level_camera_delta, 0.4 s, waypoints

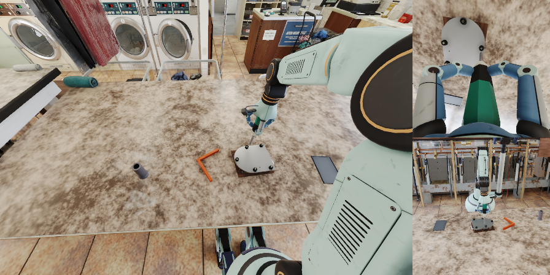R 224 458 410, -3 100 -2, 25 3 97, 29, tips 0 -23 132, 19 9 132, -19 12 132. Base. Camera 639, 0 78 62, 100 0 0

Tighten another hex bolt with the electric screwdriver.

R553469506500513499485t500518487i474486478m524487480 B500500500
